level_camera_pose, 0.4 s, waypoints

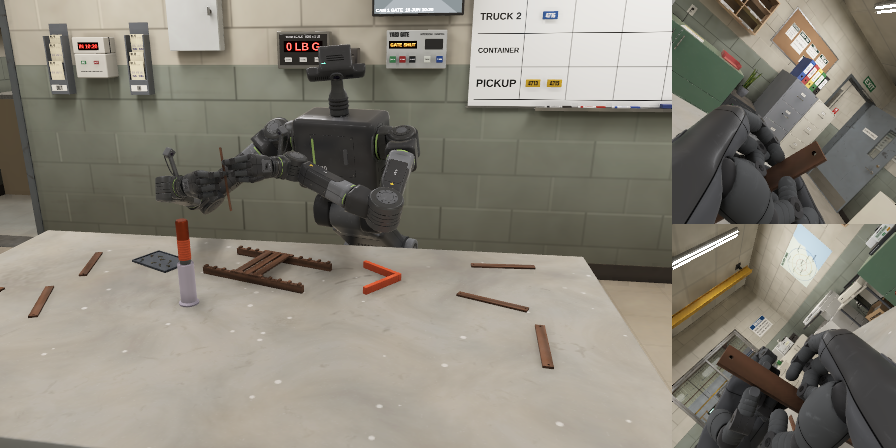R -293 354 1528, 99 -13 7, 4 -23 -97, 18, tips 17 23 106, 17 70 108, 6 44 74, -10 40 66, -21 39 59. L -313 327 1533, -100 3 -8, -7 25 97, 8, tips 18 -31 106, 18 -63 107, 6 -45 63, -10 -43 56, -22 -42 51. Base. Camera 618, 0 31 95, 100 1 0
R427588632599487507504477403018t500500500i500500500m500500500r500500500l500500500 L422582633400503492493525597008t500500500i500500500m500500500r500500500l500500500 B500500500

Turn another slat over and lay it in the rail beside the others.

R427588632599487507504477403013t501505500i501495500 L422582633400503492493525597000t501493497i501507496m500501501r499500500l501501500
